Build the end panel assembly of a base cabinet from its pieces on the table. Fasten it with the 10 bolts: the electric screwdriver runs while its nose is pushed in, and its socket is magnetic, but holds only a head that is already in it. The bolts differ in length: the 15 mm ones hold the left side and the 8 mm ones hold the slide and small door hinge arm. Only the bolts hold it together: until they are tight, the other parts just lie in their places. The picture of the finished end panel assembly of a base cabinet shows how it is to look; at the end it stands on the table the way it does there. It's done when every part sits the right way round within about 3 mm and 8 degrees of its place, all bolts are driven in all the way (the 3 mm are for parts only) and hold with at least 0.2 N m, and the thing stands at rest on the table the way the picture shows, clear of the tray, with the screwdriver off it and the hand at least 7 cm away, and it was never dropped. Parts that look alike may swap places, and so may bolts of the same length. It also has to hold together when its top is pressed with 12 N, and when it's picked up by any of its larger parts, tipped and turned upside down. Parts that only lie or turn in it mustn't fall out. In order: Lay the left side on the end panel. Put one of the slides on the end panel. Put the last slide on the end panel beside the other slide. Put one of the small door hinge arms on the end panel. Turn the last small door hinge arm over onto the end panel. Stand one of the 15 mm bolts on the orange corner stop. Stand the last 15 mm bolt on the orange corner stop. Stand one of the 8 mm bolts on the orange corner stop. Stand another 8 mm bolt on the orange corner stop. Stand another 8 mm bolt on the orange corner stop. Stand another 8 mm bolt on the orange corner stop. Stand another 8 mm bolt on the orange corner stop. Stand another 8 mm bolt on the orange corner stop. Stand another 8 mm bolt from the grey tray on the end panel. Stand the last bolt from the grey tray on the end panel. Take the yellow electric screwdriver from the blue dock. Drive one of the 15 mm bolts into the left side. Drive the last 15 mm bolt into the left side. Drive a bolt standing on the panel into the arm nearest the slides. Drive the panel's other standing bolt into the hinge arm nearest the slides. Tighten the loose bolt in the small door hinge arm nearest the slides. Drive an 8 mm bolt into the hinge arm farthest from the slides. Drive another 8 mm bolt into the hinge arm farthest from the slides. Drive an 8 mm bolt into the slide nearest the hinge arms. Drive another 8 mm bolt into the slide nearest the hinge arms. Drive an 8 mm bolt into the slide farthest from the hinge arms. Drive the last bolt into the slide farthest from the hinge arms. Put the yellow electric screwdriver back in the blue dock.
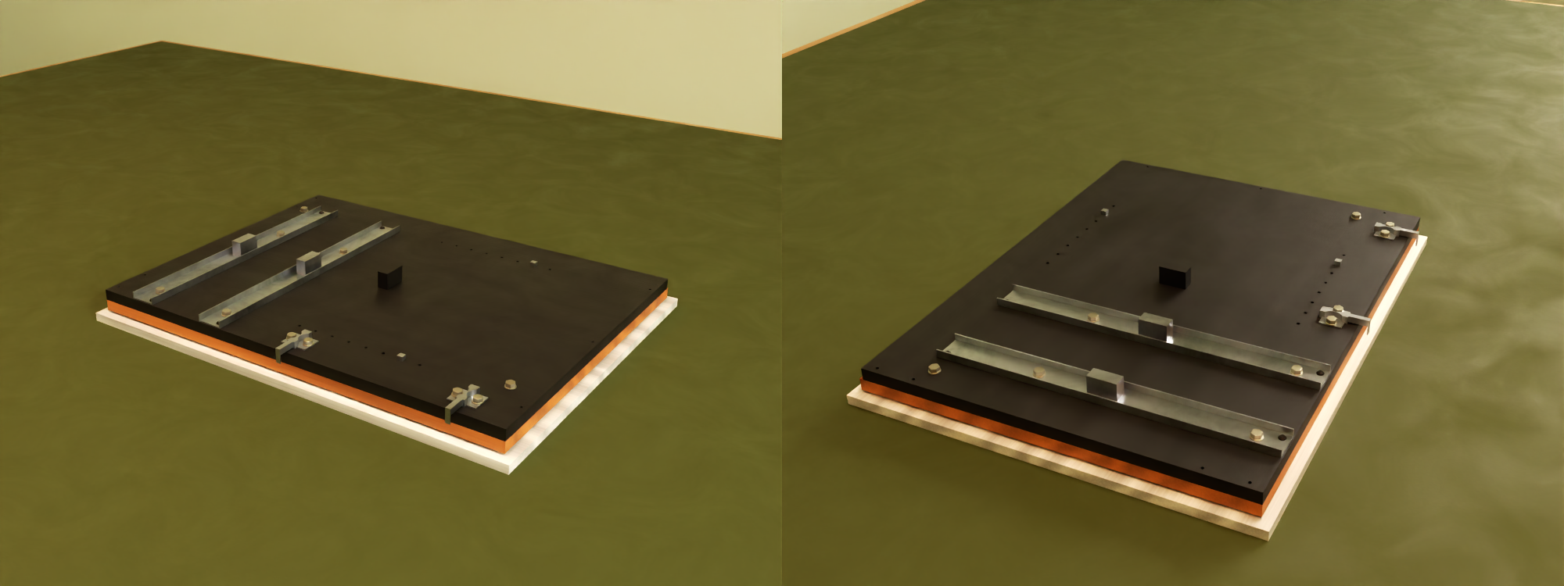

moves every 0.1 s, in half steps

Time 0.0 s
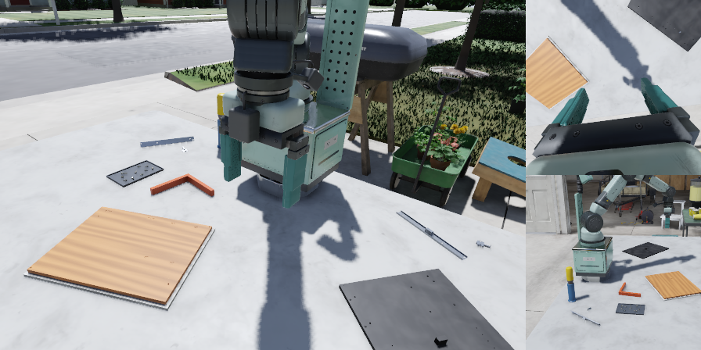C528 R498560349500600501578501438094e509466422

hold
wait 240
R504498500
R514496499500504500500
R530494495500508500500
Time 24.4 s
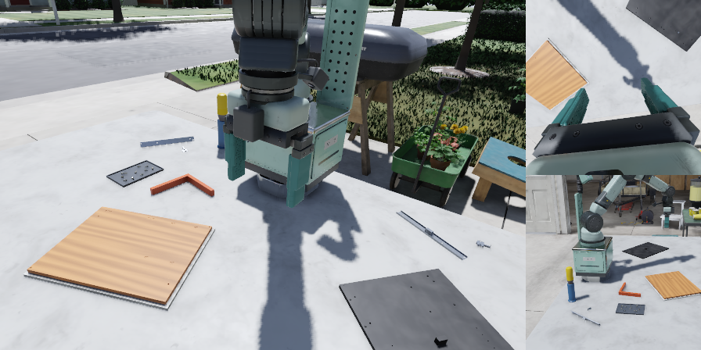C528 R500560349500600501577501436094e510466422

R550488490500512500500
R571486489500516500460
R587490490500522500460
R597500488500524500460
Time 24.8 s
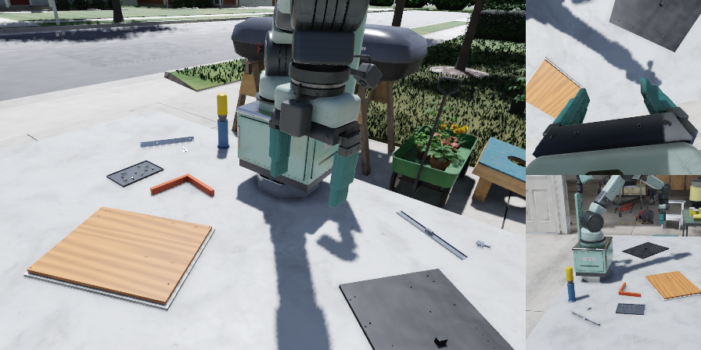C528 R516558347500600501567501426084e517466422

R591514490500522500460
R587528490500522500460
R577542487500520500463
R579556487500518500500
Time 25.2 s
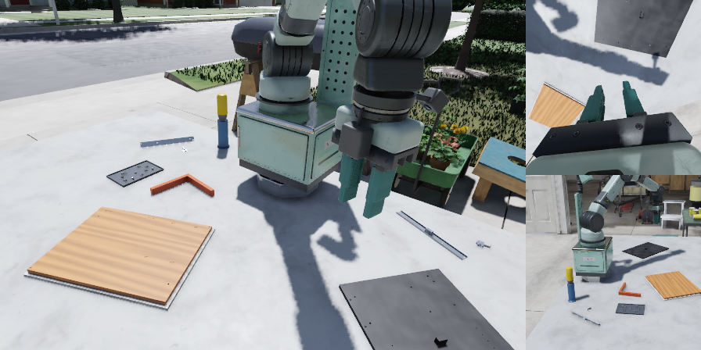C528 R534565344499600501555501416027e527470418

R575566489500518500500
R573572489498518498500
R566574491498516498500
R560574491500516500500
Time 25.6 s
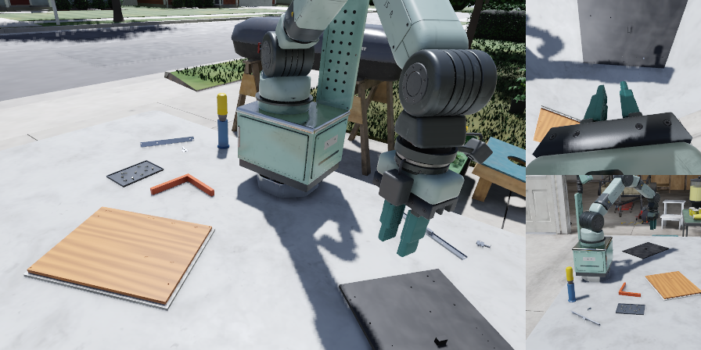C528 R548579342500600501545501411026e536480412

R558576491500516500500
R562582491500516500500
R561582489498514500500
R556582490498514500500
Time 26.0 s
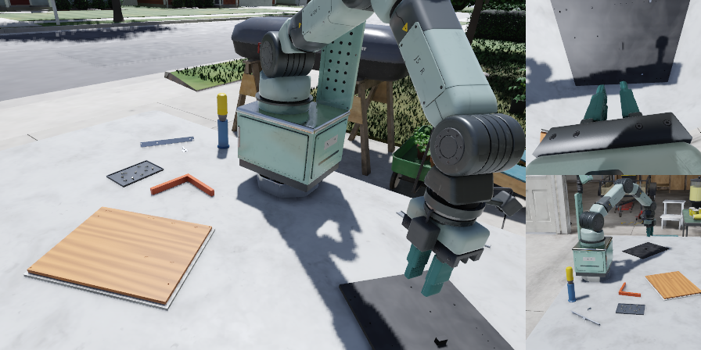C528 R563598340499600501533501405026e545493406

R554582492500516500500
R550580494500514500500
R544572496498512498500
R538564500498508498500
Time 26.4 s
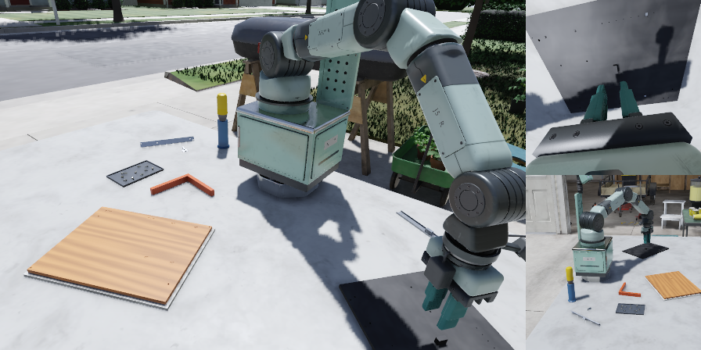C528 R573615339500600501523501403026e553508403

R526550499500504500500
R516540501500504500500
R506526500
R502512500
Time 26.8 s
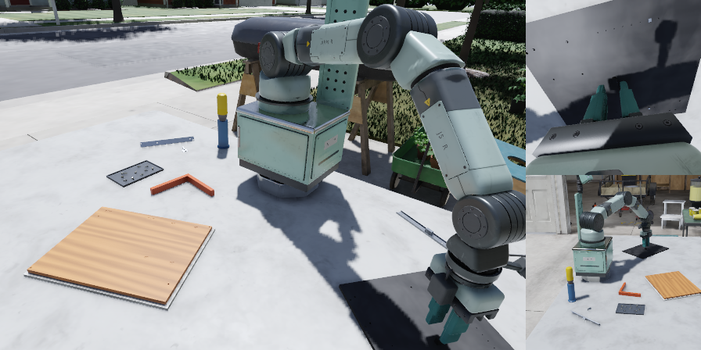C528 R576622339499600501520501402026e555515402

R500504500
hold
R500500500
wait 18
R500502500
R500504500
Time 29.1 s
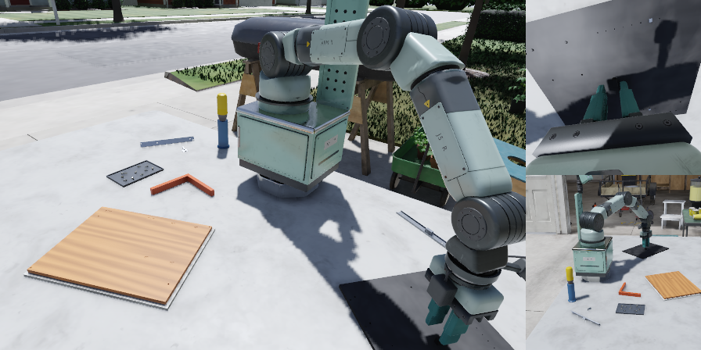C528 R576623339500600501521501402026e555516402

R502508498
R504514498500498500500
R504518498
R506520498
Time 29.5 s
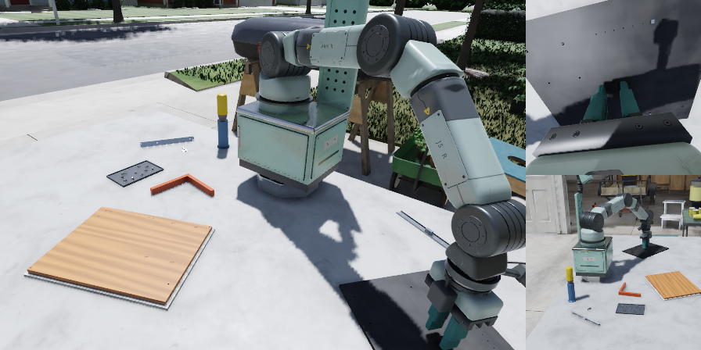C528 R577626339500600501521501402026e556519401

R504518498
R504512498
R502508498500500500474
hold
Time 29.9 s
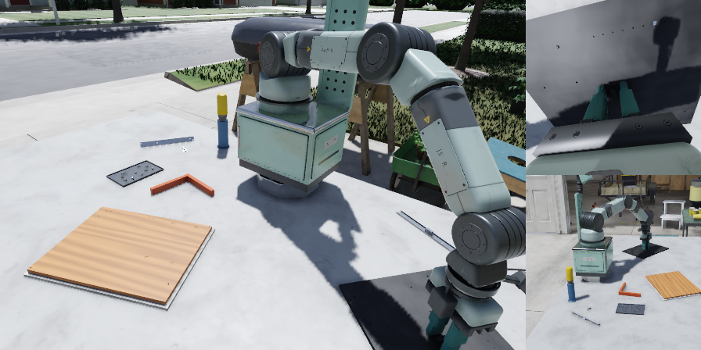C528 R577628338500600501521501402026e556522401

hold
hold
hold
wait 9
R500498500
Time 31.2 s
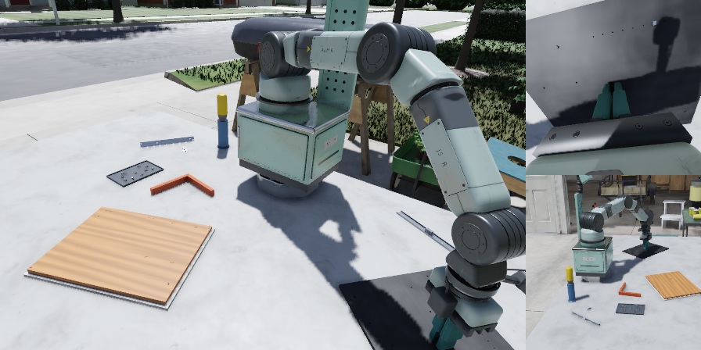C528 R577628338500600501521501402007e556522401

R498490500
R498480500
R492468502500502500500
R482462507500506500500
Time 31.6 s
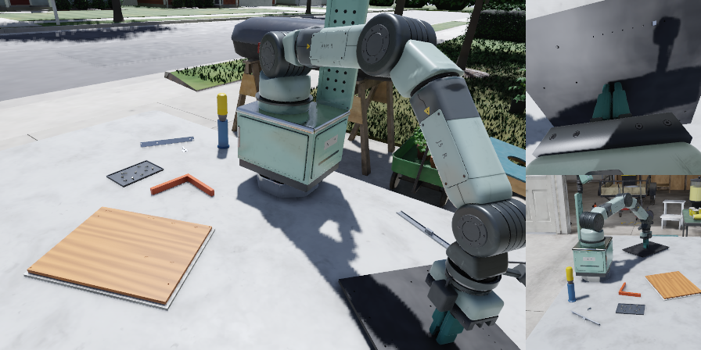C528 R576624339500600501520501402007e556518401

R466458510500514500500
R451462514500520502500
R435472519500524502500
R425482525500528500500
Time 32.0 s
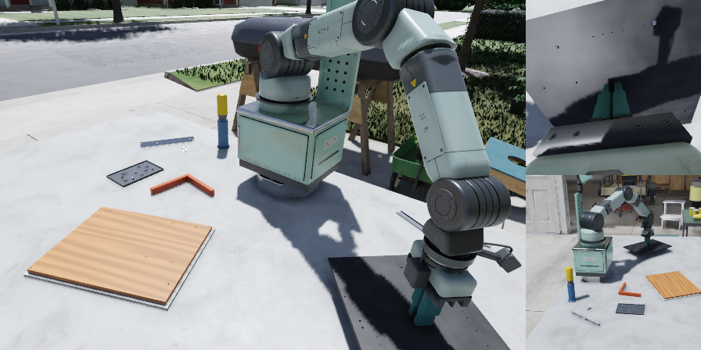C528 R565617342499600500505500400007e552507403

R417486528502530500500
R419486530502530500500
R422488533500530500500
R420490533500530502500
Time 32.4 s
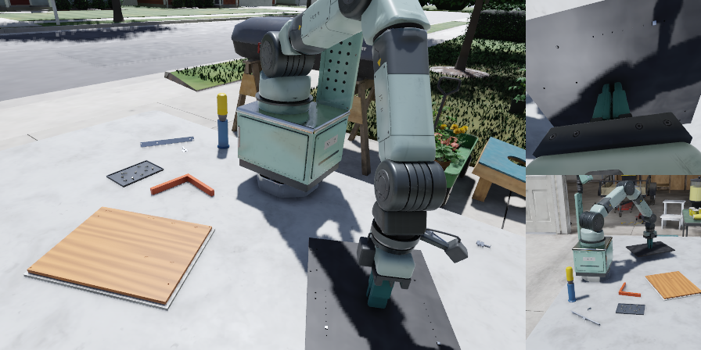C528 R547615349500600501481501402007e545497404

R417492532502532502500
R421494531502530500500
R421492529500530500500
R419490528500530502500
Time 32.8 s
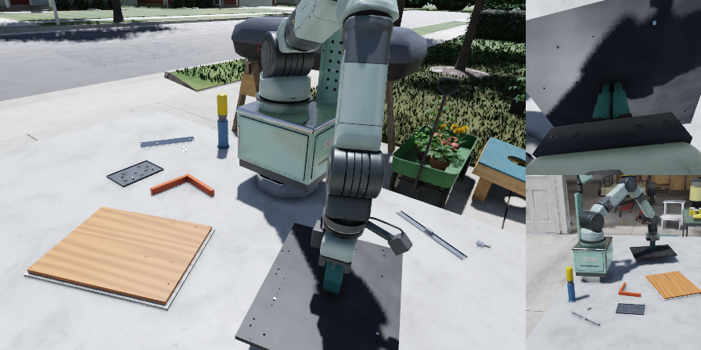C528 R530614356500600501459501409007e537491405

R421490529500530502500
R421492531500532500500
R423494531500530500500
R419496530502530500500
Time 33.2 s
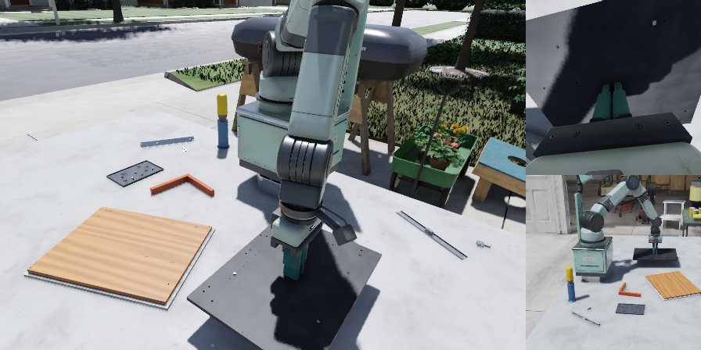C528 R515613362500600500441500419007e528486406

R417496530502530500500
R415496530500530500500
R415496530500532500500
R419498530500532500500
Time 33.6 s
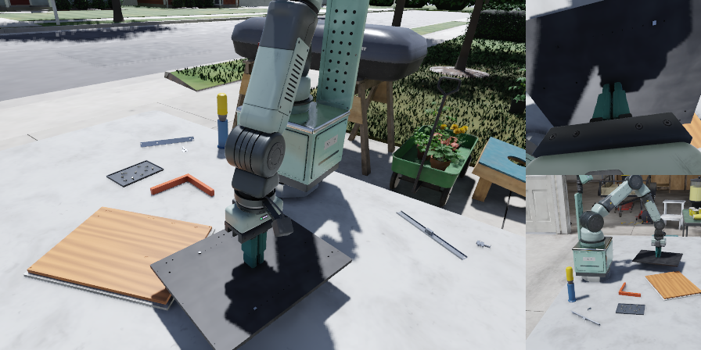C528 R494612369501600501422501438007e517484406

R421498529500530502500
R419500528502530502500
R415502530502532500500
R417506532500530500500
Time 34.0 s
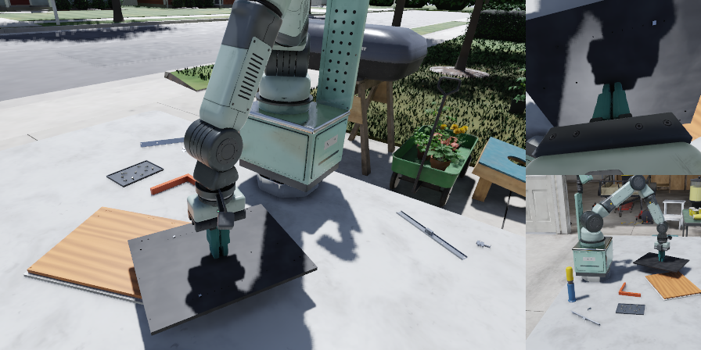C528 R477613375500600501409501458007e507484407

R415506532500530502500
R421506529500530500500
R421506527500530500500
R423506529500530500500
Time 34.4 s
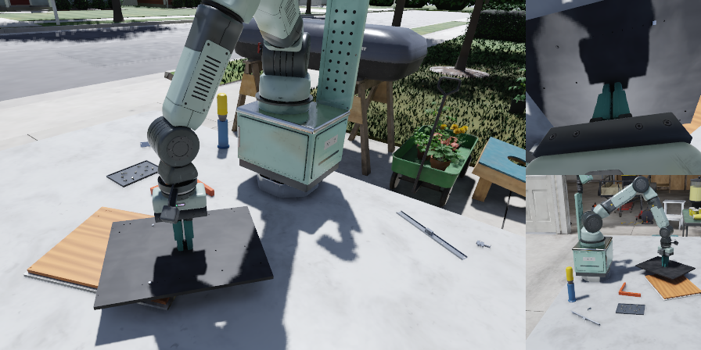C528 R459615382501600501402501479007e495487407

R425504529500530502500
R423504531500530502500
R421508531500532500500
R419512528500532500500
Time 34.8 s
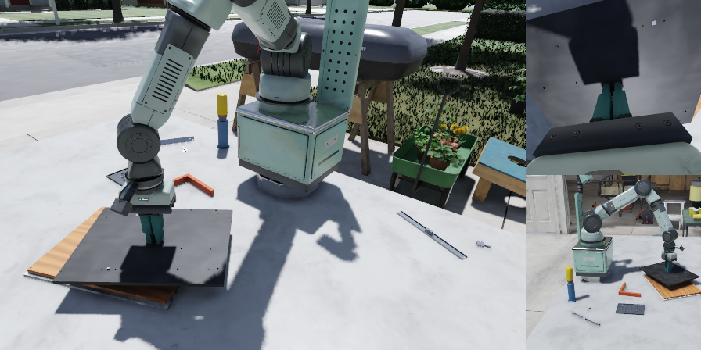C528 R442616388501600501400501503007e485490409

R425512527500528500500
R429510529500526500500
R443514524500522502500
R459518518500516502500
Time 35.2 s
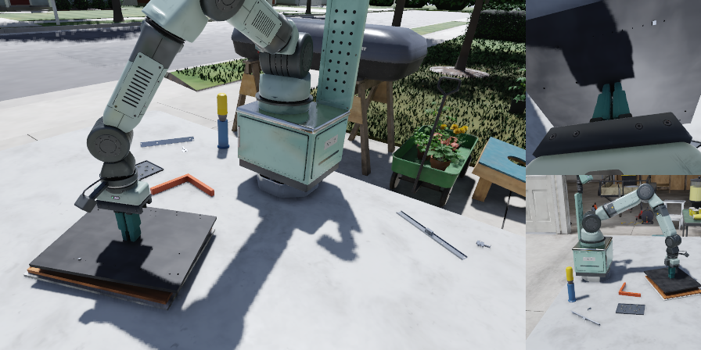C528 R429620394500600501402500521007e476496410

R477518511500510500500
R490512504
R498508502
R500504500
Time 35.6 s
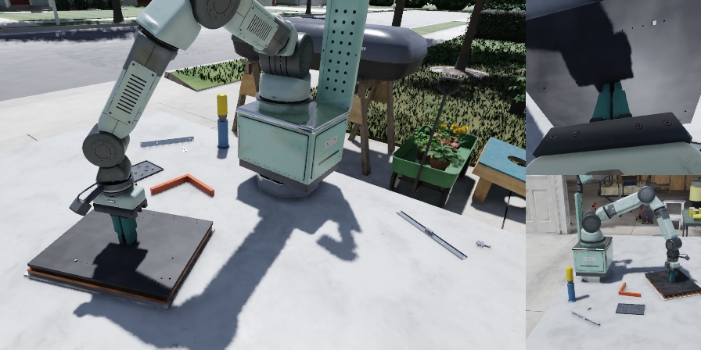C528 R426623395500600500403500524007e473499410

R502502500
hold
hold
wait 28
R496498500
